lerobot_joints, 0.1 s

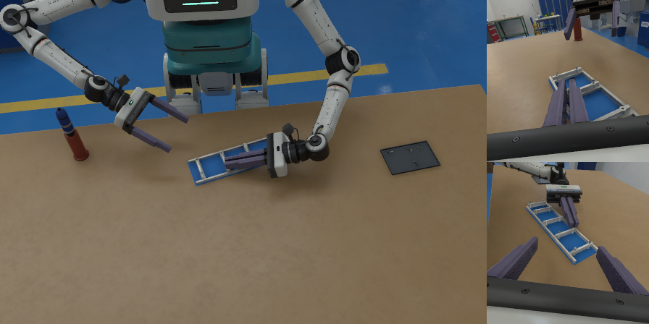R joints 64 73 -99 125 -43 10 -79, 391 -93 853, 33 84 -42, 93 -36 0, 109. L joints 31 36 -44 74 -54 67 -95, 465 61 798, -2 -97 -24, -100 3 0, 6. Torso joints 314. Base. Camera 1350 150 1920, -62 -3 -78, 1 100 -5
{"right_j1.pos": 63.7, "right_j2.pos": 73.2, "right_j3.pos": -99.1, "right_j4.pos": 124.8, "right_j5.pos": -42.8, "right_j6.pos": 10.2, "right_j7.pos": -79.2, "right_grip.pos": 85, "left_j1.pos": 31.3, "left_j2.pos": 36.0, "left_j3.pos": -44.3, "left_j4.pos": 74.2, "left_j5.pos": -53.7, "left_j6.pos": 67.0, "left_j7.pos": -95.1, "left_grip.pos": 5, "t1.pos": 314.1, "forward.pos": 0.0, "left.pos": 0.0, "turn_left.pos": 0.0}

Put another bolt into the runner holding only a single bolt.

{"right_j1.pos": 63.8, "right_j2.pos": 73.2, "right_j3.pos": -99.2, "right_j4.pos": 124.8, "right_j5.pos": -42.8, "right_j6.pos": 10.3, "right_j7.pos": -79.1, "right_grip.pos": 85, "left_j1.pos": 31.2, "left_j2.pos": 36.0, "left_j3.pos": -44.3, "left_j4.pos": 74.2, "left_j5.pos": -53.8, "left_j6.pos": 66.8, "left_j7.pos": -95.6, "left_grip.pos": 16, "t1.pos": 314.0, "forward.pos": -0.1, "left.pos": -0.2, "turn_left.pos": 0.0}
